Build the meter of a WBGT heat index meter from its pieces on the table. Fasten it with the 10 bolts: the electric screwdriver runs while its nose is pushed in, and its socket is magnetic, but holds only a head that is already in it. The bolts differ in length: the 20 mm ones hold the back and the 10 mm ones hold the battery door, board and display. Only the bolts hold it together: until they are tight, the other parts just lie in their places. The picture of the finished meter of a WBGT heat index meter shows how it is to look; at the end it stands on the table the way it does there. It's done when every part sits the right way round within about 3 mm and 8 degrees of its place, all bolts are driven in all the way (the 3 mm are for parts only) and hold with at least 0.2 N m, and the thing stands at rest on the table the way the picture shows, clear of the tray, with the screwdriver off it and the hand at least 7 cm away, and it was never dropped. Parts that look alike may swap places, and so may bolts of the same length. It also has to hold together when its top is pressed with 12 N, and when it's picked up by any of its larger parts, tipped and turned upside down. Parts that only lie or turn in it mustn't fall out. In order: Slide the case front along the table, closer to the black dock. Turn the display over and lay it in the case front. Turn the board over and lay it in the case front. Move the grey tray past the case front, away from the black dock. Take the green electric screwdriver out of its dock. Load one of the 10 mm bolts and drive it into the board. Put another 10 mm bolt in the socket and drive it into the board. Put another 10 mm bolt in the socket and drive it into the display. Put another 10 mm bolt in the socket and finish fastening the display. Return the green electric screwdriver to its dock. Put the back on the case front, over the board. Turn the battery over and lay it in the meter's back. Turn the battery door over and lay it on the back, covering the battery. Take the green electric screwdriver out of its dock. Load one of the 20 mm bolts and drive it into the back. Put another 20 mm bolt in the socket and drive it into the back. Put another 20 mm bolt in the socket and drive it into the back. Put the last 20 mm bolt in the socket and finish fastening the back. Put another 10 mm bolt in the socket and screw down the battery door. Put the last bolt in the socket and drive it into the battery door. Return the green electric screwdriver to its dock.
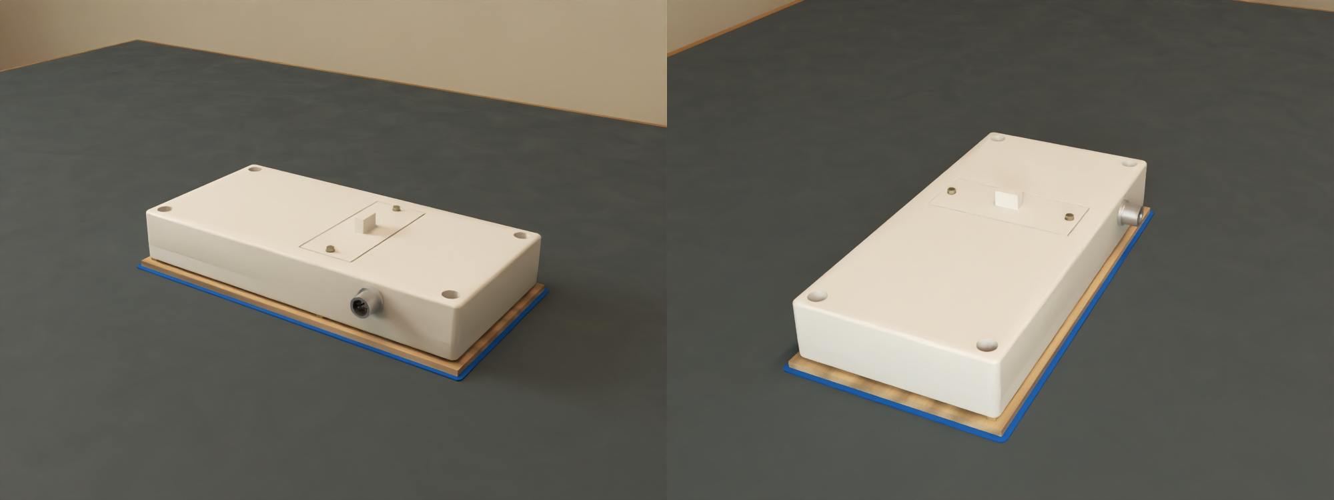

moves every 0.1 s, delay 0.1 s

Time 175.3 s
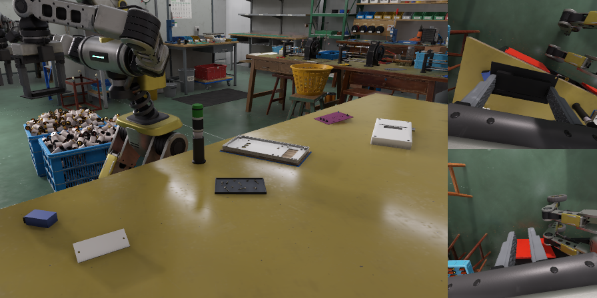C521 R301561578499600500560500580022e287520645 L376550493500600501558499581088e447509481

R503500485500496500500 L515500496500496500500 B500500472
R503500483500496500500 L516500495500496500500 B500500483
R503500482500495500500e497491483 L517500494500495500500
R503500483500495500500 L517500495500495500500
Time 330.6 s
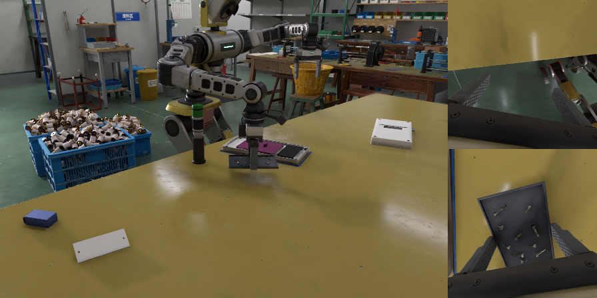C521 R521608510500600499499499400096e456543541 L598573686499600499408499461110e578525754

R527489544 L508494514
R527492544 L504496506
R527494544
R528496545e523500501
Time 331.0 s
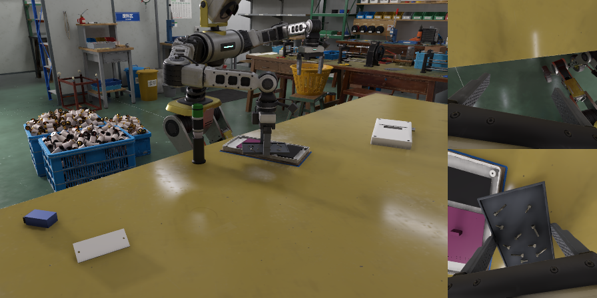C521 R533604530500600499499499400096e460544541 L601570692499600499408499461110e575526758

R528497545
R528496545
R527496544
R527496544
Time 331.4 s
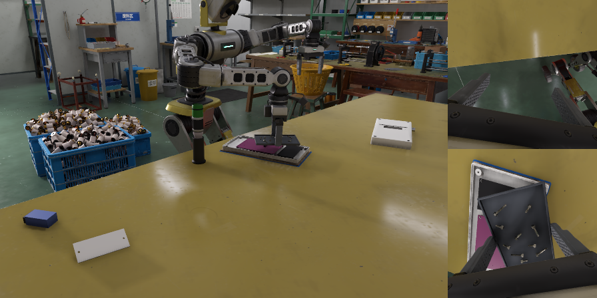C521 R545604549500600499499499400096e471545542 L601570692499600499408499461110e575526758

R527497545
R527497545
R526496545
R527495544e536499516
